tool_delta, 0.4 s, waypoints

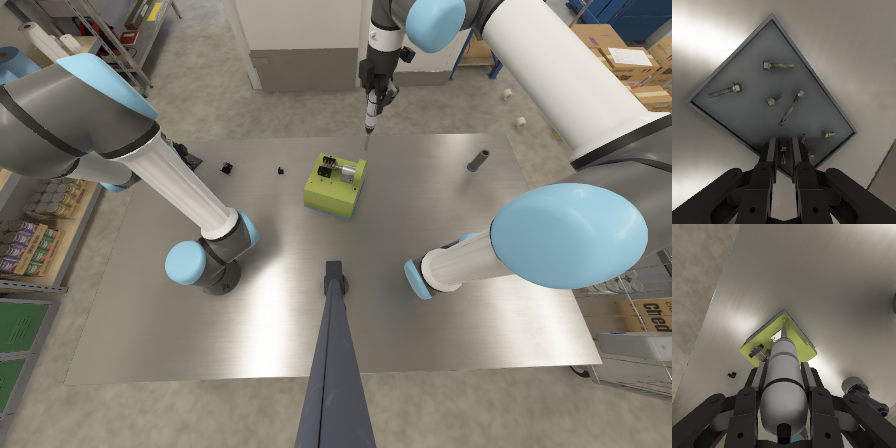R 108 446 555, 0 100 0, 53 0 -85, 34. L -661 809 625, -7 98 20, -30 -21 93, 13. Camera 840, 0 92 39, 100 0 0

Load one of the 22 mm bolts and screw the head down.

R500500499500500500490 L500500500500500500495
